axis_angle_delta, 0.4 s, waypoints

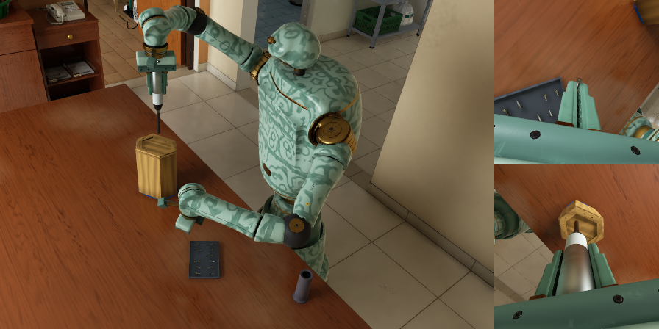R 522 -115 439, 0 0 -100, 98 -17 0, 31. L 507 147 100, -10 -43 -90, -68 -63 38, 2. Base. Camera 835 1080 1133, -38 -69 -62, -90 42 9

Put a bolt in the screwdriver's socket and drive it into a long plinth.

right position: 0.0 0.0 0.1; rotation: -0.69 -0.67 -0.26 0.1; gripper: 0.0
left position: 1.4 -5.1 4.7; rotation: -0.80 -0.22 -0.56 29.6; gripper: 0.5
